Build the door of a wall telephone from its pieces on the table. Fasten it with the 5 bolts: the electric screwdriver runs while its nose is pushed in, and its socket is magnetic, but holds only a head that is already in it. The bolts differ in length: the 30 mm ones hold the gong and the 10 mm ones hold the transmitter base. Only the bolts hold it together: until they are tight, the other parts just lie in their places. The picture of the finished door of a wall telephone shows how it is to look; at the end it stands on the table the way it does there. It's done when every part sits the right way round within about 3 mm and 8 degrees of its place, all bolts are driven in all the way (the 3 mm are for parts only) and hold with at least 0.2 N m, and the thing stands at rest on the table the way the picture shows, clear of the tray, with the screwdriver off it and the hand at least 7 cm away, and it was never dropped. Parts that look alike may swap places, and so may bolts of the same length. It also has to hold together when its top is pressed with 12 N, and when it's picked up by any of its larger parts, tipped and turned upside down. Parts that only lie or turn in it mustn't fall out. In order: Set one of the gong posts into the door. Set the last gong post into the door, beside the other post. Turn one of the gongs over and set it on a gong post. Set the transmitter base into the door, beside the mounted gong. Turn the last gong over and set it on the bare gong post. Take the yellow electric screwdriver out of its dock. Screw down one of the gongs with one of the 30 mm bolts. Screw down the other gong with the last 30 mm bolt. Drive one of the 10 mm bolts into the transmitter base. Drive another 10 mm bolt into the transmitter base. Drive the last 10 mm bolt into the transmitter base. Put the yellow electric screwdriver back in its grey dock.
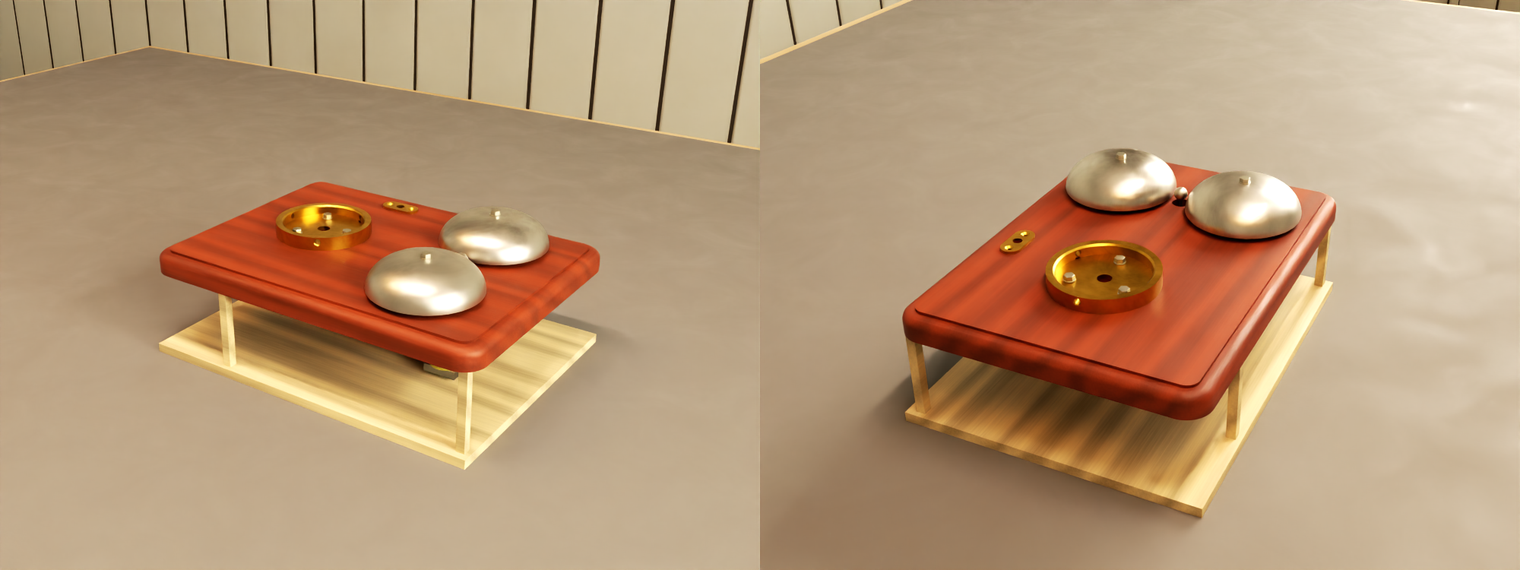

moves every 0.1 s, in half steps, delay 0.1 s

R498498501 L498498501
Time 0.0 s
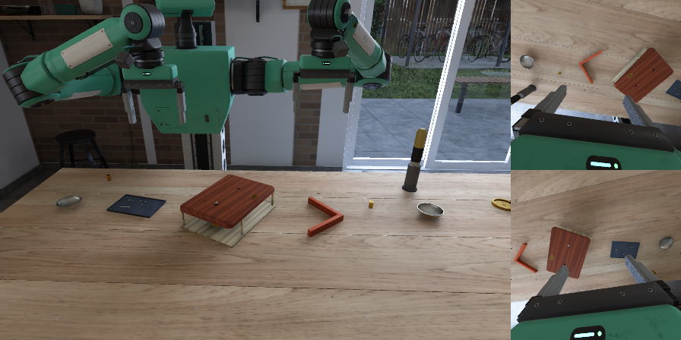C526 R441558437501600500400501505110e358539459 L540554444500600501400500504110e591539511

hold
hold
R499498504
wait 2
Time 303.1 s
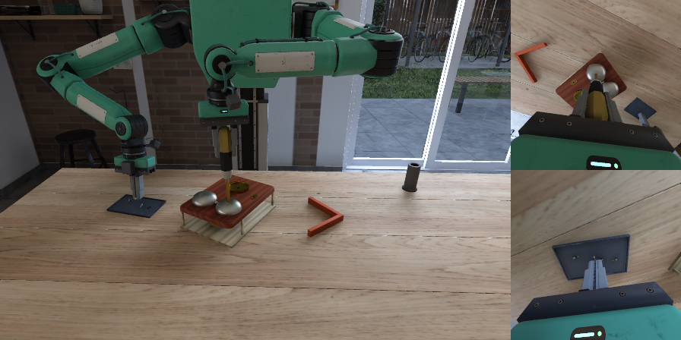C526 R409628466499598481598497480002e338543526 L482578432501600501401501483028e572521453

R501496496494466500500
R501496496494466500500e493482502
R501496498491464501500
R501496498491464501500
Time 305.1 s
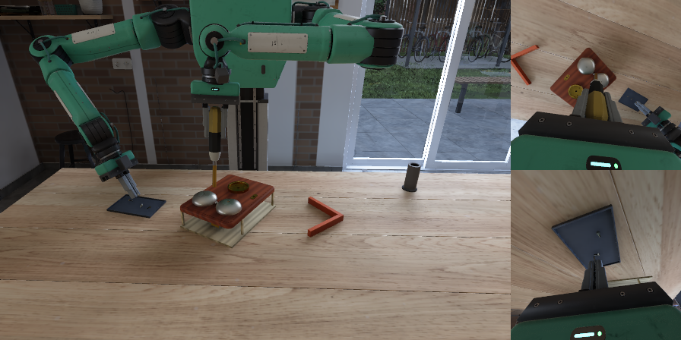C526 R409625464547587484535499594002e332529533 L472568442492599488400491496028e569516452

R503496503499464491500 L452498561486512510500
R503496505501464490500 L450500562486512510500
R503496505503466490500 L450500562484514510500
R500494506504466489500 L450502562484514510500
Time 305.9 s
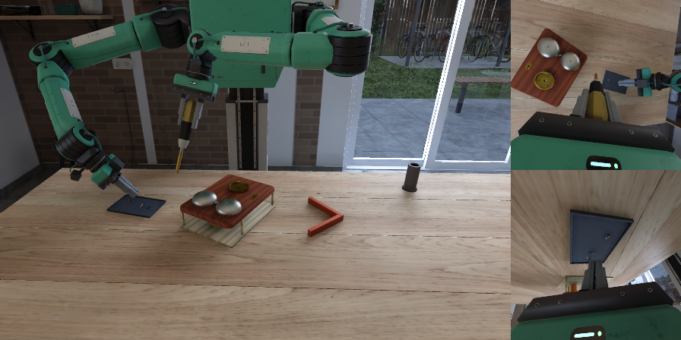C526 R409623465560579512485496599002e334533527 L451570466474592470404479519028e553519450

R501496504503466490500 L453518559486514510500
R498494506503466490500 L456520556486514510500
R498494506504464489500 L455524551484514510500e445516508
R498494506504464489500 L452528548484514510500
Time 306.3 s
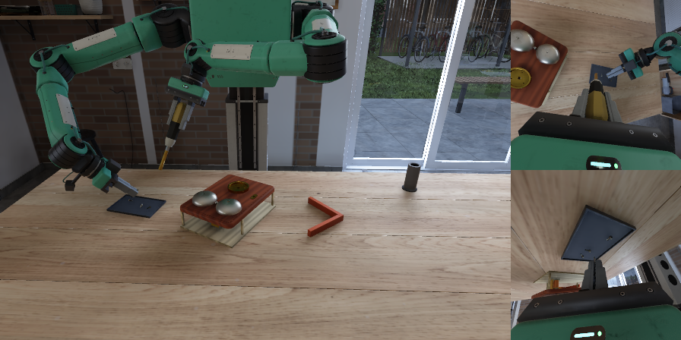C526 R408623466561574530459497591002e337537521 L440575478464586464408475531028e540524452

R496496505503466490500e520512462 L456530535487512509500
R497496503503468490500 L463532518492506506500
R499496502502476494500 L470534501497502503500
L475536492e483516507
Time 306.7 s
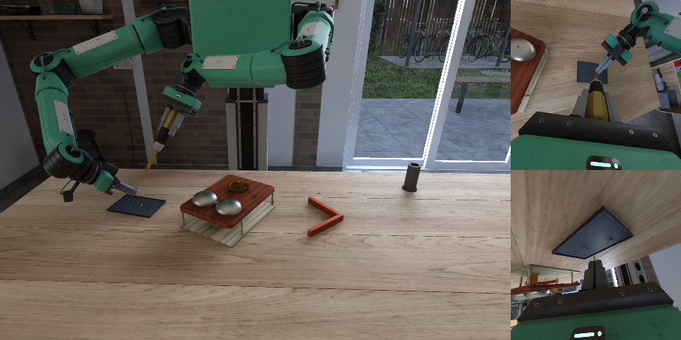C526 R407622466557568547436499577002e341540514 L430582485456580459413473541028e529529455

L478532489
L483526488
L492514491
L499502498
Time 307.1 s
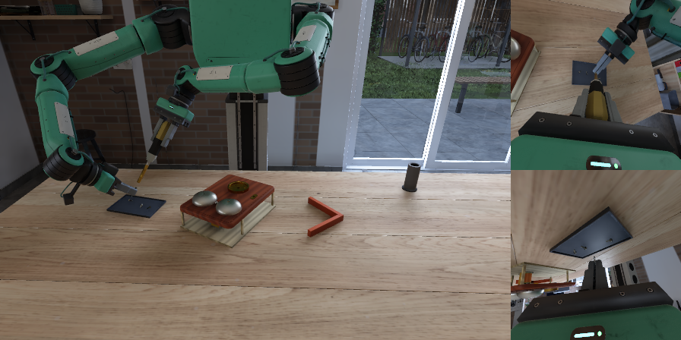C526 R407622466555567550433500574002e342541513 L424590483456580459413473541028e526532456

R501496502
hold
hold
hold
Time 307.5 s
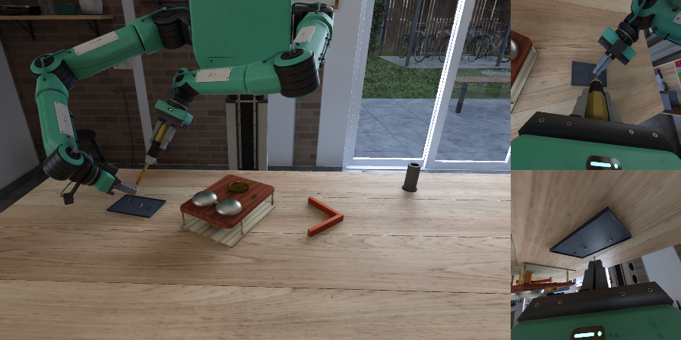C526 R407622466555567550433500574002e342540513 L424591482455580459413473541028e526533456

L504498501
hold
hold
L501496502
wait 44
L502500501
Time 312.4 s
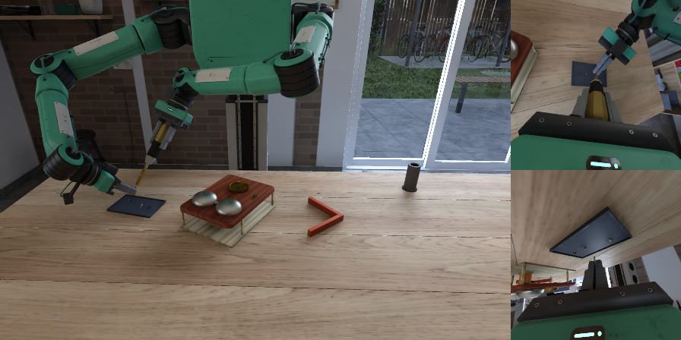C526 R407622466555567550433500574002e342541513 L424591482455580459413473541028e526533456

L500504500
L500504500
L500502500
L500502500
